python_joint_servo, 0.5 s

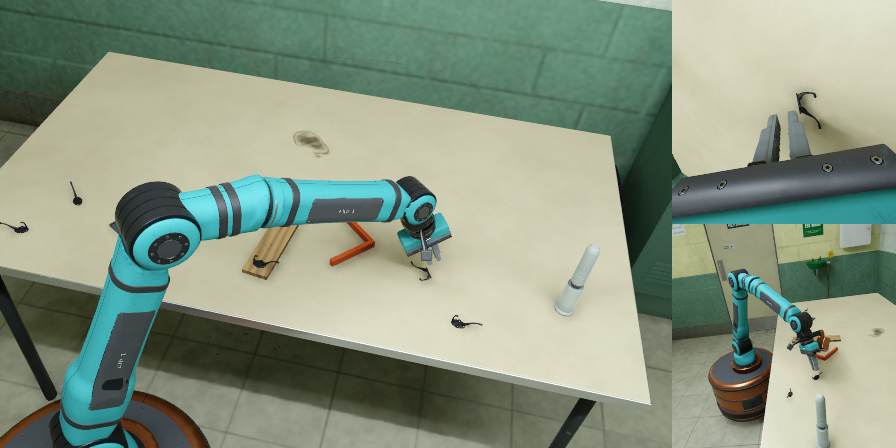R joints 25 18 92 -5 47 -76, 817 -377 72, 32 -22 -92, -73 56 -39, 12. Base. Camera -185 -755 1199, 59 39 -71, 59 -80 5
arm.servo_j([0.444, 0.316, 1.611, -0.094, 0.827, -1.318])
arm.gripper.move(0.012)
base.move(0.000, 0.000, 0.000)

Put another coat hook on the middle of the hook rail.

arm.servo_j([0.442, 0.318, 1.631, -0.100, 0.811, -1.304])
